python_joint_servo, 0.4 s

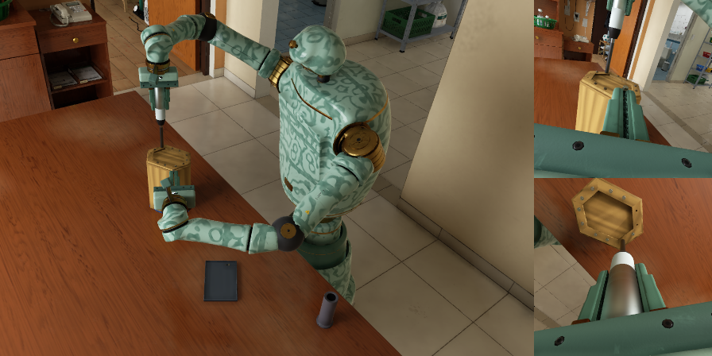R joints 128 38 -101 87 -110 121 -73, 528 -215 357, 1 0 -100, 99 -17 1, 31. L joints 69 21 -57 62 -61 87 -113, 551 2 248, -26 -97 0, -97 26 0, 2. Torso joints 278. Base. Camera 835 1080 1133, -38 -69 -62, -90 42 9
right.servo_j([2.232, 0.657, -1.761, 1.511, -1.921, 2.104, -1.279])
right.gripper.move(0.031)
left.servo_j([1.197, 0.374, -1.002, 1.082, -1.063, 1.527, -1.976])
left.gripper.move(0.002)
torso.move(0.278)
base.move(0.000, 0.000, 0.000)

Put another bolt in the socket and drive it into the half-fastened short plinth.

right.servo_j([2.257, 0.642, -1.770, 1.483, -1.914, 2.133, -1.308])
right.gripper.move(0.000)
left.servo_j([1.196, 0.375, -1.001, 1.087, -1.063, 1.524, -1.973])
left.gripper.move(0.005)
